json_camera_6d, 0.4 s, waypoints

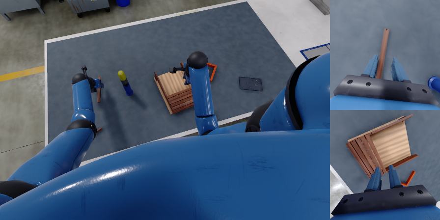R 115 -160 811, -5 13 99, -19 -97 12, 24. L -425 -151 964, -6 -4 100, 99 -12 5, 41. Base. Camera 880, 0 -37 -93
{"right": {"position": [0.115, -0.160, 0.811], "rotation": [-0.980, 0.184, -0.071, -0.192, -0.974, 0.120], "gripper": 0.024}, "left": {"position": [-0.425, -0.151, 0.964], "rotation": [-0.115, -0.992, -0.048, 0.992, -0.117, 0.053], "gripper": 0.041}, "base": [0.000, 0.000, 0.000]}

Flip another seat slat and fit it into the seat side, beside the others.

{"right": {"position": [0.115, -0.160, 0.811], "rotation": [-0.980, 0.184, -0.071, -0.192, -0.974, 0.120], "gripper": 0.024}, "left": {"position": [-0.430, -0.131, 0.971], "rotation": [-0.115, -0.992, -0.048, 0.992, -0.117, 0.053], "gripper": 0.032}, "base": [0.000, 0.000, 0.000]}
